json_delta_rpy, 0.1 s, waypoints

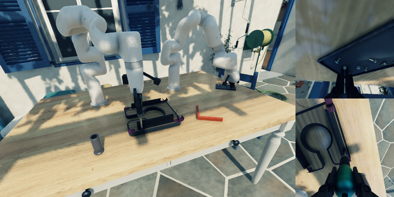R 526 -89 205, 0 0 -100, 94 -34 0, 36. L 282 750 32, -10 40 -91, -97 -26 0, 2. Camera 1072 -184 487, -86 22 -46, 29 95 -8

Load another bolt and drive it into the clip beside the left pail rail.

{"right": {"position": {"x": -1.2, "y": -0.8, "z": -5.5}, "rotation": {"roll": 0.0, "pitch": 0.1, "yaw": 0.0}, "grip": 0.00}, "left": {"position": {"x": 0.7, "y": 0.0, "z": -0.3}, "rotation": {"roll": 0.0, "pitch": 0.1, "yaw": -0.1}, "grip": 0.00}}
